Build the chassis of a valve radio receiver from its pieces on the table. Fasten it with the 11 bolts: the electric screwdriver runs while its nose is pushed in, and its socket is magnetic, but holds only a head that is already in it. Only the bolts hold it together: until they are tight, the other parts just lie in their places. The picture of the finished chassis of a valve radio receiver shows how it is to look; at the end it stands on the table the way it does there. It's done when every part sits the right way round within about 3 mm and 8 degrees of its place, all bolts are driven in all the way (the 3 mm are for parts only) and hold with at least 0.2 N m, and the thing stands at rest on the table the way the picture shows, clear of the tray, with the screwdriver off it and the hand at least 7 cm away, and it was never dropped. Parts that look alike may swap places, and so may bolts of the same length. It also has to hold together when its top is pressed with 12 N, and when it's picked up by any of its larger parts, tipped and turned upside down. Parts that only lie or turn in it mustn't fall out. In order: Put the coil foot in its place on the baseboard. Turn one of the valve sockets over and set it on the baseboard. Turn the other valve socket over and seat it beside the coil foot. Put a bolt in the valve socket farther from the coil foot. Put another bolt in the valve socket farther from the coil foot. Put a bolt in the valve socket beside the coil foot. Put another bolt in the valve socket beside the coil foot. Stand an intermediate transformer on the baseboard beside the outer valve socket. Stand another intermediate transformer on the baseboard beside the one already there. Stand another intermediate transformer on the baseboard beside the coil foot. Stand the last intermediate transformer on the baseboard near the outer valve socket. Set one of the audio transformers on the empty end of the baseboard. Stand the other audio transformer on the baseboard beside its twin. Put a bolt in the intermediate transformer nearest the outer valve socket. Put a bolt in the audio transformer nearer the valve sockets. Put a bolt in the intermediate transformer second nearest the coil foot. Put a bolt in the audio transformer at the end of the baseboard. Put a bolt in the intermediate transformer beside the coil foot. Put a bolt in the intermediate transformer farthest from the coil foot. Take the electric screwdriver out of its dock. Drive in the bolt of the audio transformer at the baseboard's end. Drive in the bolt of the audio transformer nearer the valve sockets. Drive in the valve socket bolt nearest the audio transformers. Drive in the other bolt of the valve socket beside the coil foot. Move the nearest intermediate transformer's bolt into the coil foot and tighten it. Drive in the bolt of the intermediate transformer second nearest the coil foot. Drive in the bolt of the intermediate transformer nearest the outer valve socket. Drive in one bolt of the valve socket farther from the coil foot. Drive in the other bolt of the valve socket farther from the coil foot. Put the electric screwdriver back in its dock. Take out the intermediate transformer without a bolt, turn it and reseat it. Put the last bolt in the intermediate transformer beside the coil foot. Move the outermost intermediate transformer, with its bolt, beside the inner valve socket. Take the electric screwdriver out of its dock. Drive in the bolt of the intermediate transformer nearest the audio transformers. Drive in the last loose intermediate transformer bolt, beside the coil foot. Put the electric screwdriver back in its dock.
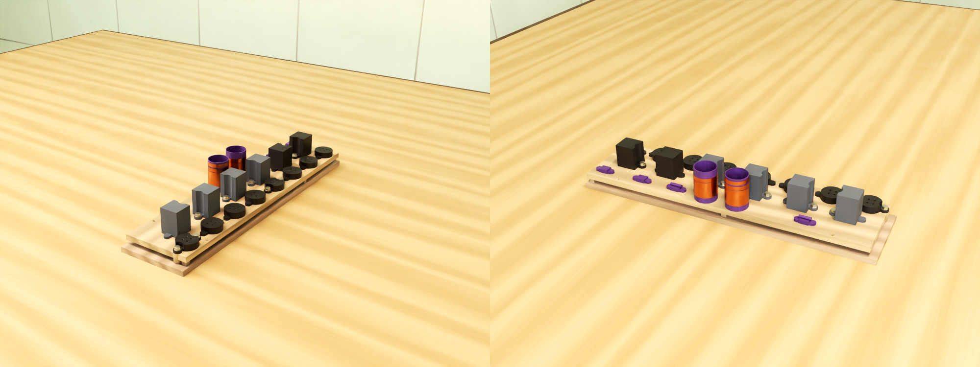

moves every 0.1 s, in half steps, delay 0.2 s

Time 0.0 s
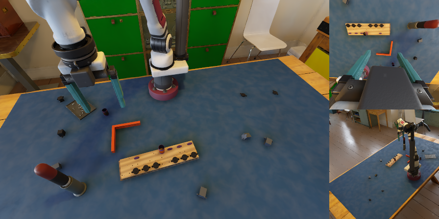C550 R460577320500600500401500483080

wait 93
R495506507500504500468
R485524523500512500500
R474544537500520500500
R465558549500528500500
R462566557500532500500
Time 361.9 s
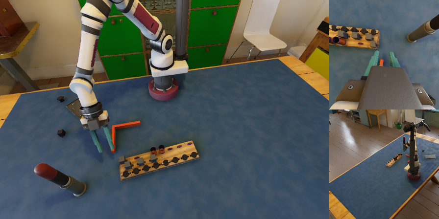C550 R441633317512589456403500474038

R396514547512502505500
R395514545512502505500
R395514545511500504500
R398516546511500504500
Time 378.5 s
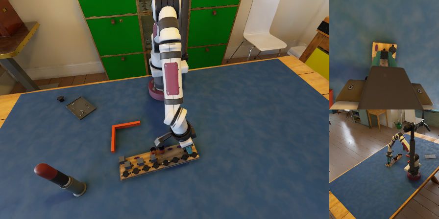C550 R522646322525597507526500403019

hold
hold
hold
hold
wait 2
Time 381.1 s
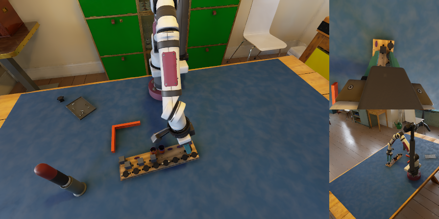C550 R516637319522597504523499403029

R392494475501516520500
R391498481501518523500
R390500489501518523500
R388500496503518523500
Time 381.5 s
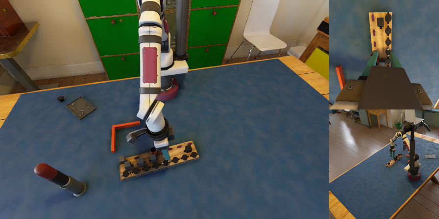C550 R497635313512599501513500401044

R383500500505518522500
R383500506505520522500
R384498513505520522500
R385500517506518523500
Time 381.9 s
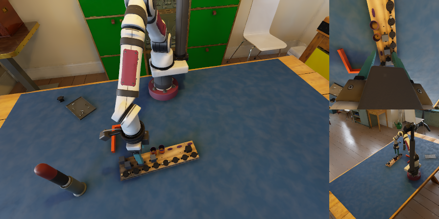C550 R473634312498600503499503400047

R387502520506518523500
R390504523506520523500
R390506531506520523500
R391506538509520524500
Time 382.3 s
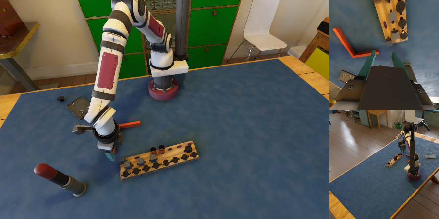C550 R448634316484598508485506401047

R393504544509520524500
R399506550509518524500
R402504555509518521500
R405504560509520521500
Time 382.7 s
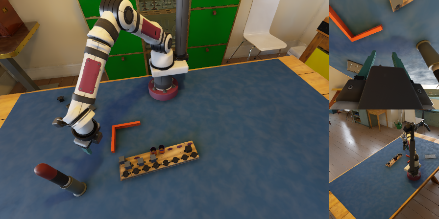C550 R425635323471594517469508405047

R406502562511520522500
R407502566512518521500
R409502569512518521500
R412504572511518522500
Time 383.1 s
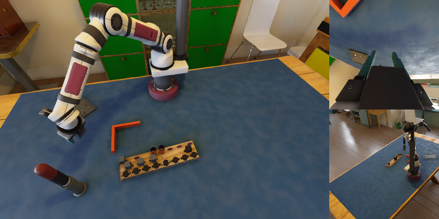C550 R405636336461588528454508412047

R415504576511518522500
R421504580512518521500
R427502584514518520500
R429502587514516520500
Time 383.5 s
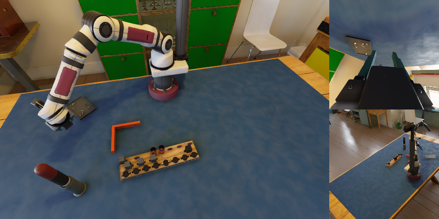C550 R386636352454579541441507419047

R434502590512516521500
R439504592512516521500
R441504595514516520500
R447508596514516520500
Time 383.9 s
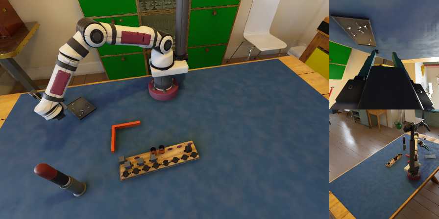C550 R369637373450567555429504430047

R450512596514514520500
R459514583513512515500
R471516563509508511500
R482512538506504508500
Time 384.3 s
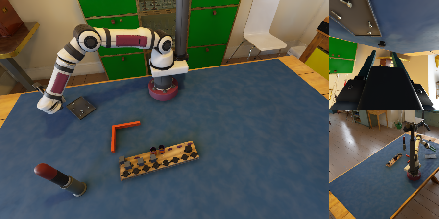C550 R357638393449554566421501439047

hold
R500504503
R500502500
hold
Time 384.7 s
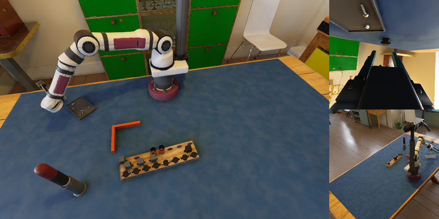C550 R354640400449550570419500441047

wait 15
R500502500500500500487
R495514504500498500500
R491530508500496500500
R488534510500496500500
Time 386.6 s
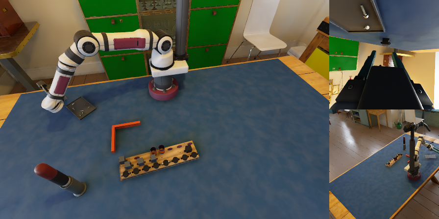C550 R354641400448550570419500441047

R489530512
R492528512
R493524511
R495516507
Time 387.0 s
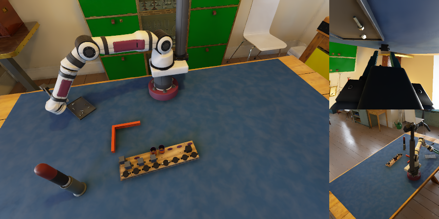C550 R352647402447550569421500439034

hold
hold
R502500499500500500465
hold
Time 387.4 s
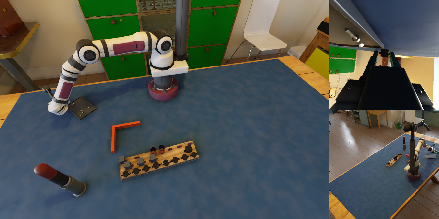C550 R351650403447550569421500439034

hold
hold
hold
hold
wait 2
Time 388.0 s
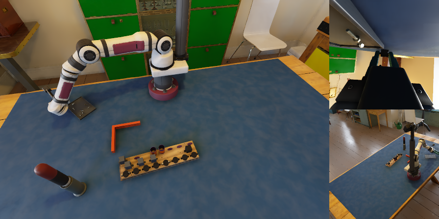C550 R351650403447550569421500439021

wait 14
R500498500
R506478492497502503500
R518458480492504506500
R539456460486512511500
R561462442480520517500
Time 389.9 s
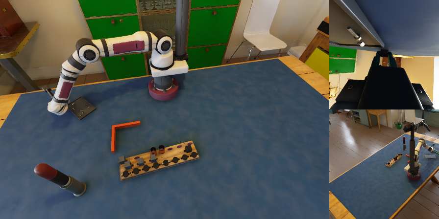C550 R352649402447550568421498439020

R572470436477522519500
R576476438477524519500
R574482442477524519500
R571486444477524519500
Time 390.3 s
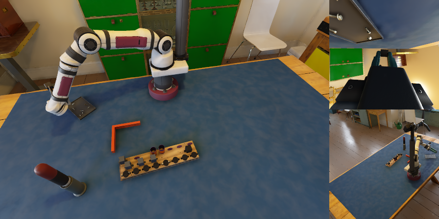C550 R363640391447553567416481449020

R569490448478524518500
R569492451478526518500
R570492456477526519500
R569492458477526519500
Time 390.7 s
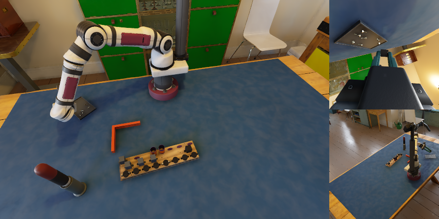C550 R378637379450556566414461468020

R568492460478526518500
R566492461478526518500
R568492462478526518500
R567494465480526517500
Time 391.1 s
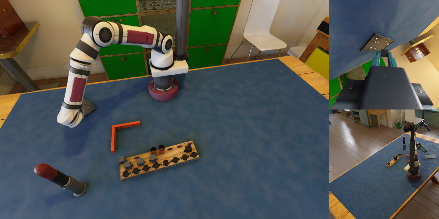C550 R393635369453560565417445491020

R567494468480528517500
R565496469480528519500
R561496470480528519500
R560494472480528517500
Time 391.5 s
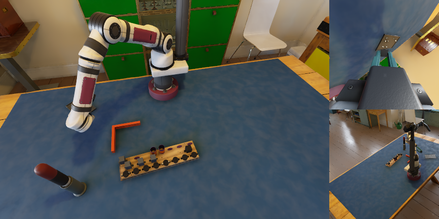C550 R409633361457564563428433518020

R558494473480528517500
R558496473481528518500
R556496474483528517500
R556498474481528515500
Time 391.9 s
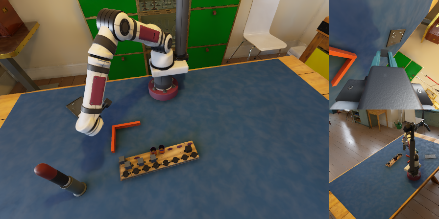C550 R420632355459567562441429538020

R558498476480530517500
R556498477481530518500
R555498478483530517500
R555498478484530516500
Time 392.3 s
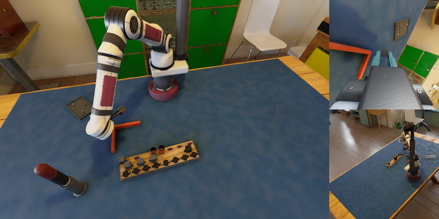C550 R432632350463570560461429558020

R553498480483530517500
R552500481483530517500
R552502481484530516500
R550502479484530516500
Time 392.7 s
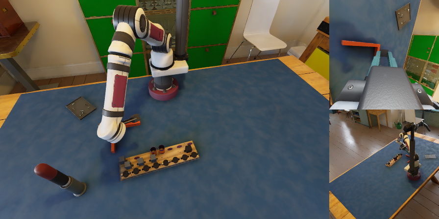C550 R443631345466573559484434573020

R550500479484530516500
R550498479484530516500
R550500479484530516500
R553502480486532514500
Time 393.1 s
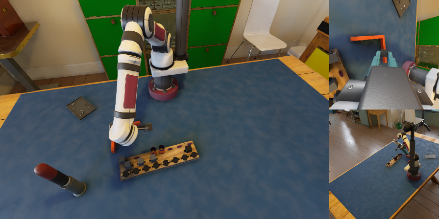C550 R454631341469576557509442581020

R550502479486532514500
R550502479486532514500
R552502478486532514500
R552502478486532514500
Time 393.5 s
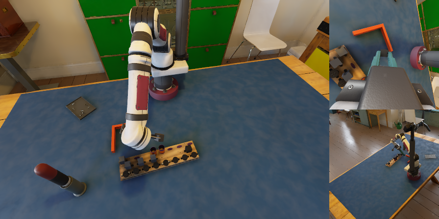C550 R465631336473578556534454582020

R553504480486532514500
R553506480487532513500
R553506480487532513500
R553506477487532513500
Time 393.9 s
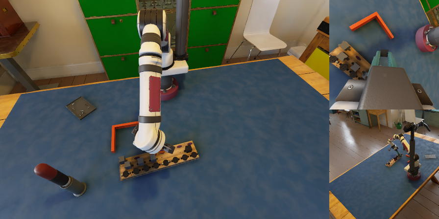C550 R476631331476581554558467575020

R553506477489532515500
R555508478490532513500
R557512479489532512500
R559514477489534512500
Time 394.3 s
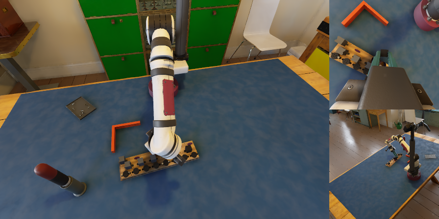C550 R488633327480583552577481561020

R561518476489534512500
R558522476489532512500
R550530479490528510500
R540536485494522508500
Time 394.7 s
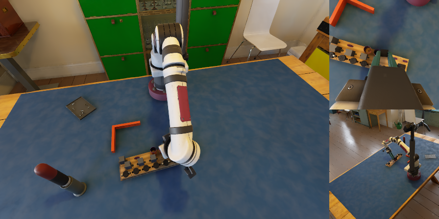C550 R502636321485585550592495538020

R522534492
R506530495497504500500
R500518497
hold
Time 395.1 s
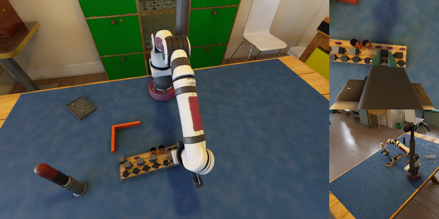C550 R509643319487586548597500526020

hold
hold
hold
hold
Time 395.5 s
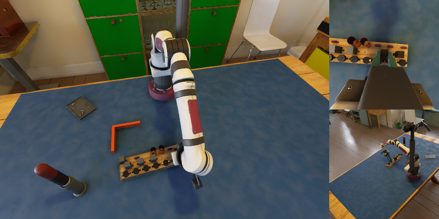C550 R509644319487587548597500526020

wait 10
R500502500
R500504500
R500504500
R500504500
R500506500
R500506500
